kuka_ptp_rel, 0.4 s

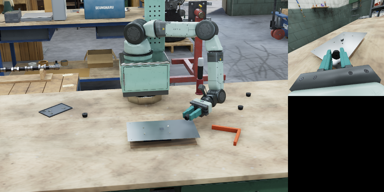R joints -66 80 -14 93 -63 72 -12, 406 163 69, 64 -76 -14, -77 -64 0, 27. Camera 2013 -197 838, -92 9 -38, 10 99 -2

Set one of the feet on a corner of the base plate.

PTP_REL {A1 0.05, A2 0.53, A3 0.05, A4 -0.47, A5 0.07, A6 0.01, A7 0.07}
GRIP(23.0)
